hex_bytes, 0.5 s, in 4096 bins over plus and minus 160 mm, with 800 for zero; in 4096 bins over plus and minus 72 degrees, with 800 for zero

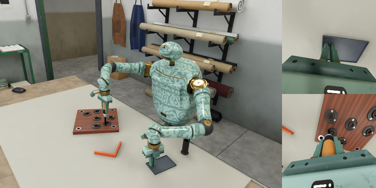R -218 717 1280, -1 100 -1, -66 0 75, 31. L 96 843 916, 0 100 0, 90 0 43, 8. Base. Camera 863, 2 42 91, 100 -4 0

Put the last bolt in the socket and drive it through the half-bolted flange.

800800800800800800FF3818801796800800800C9E800800800
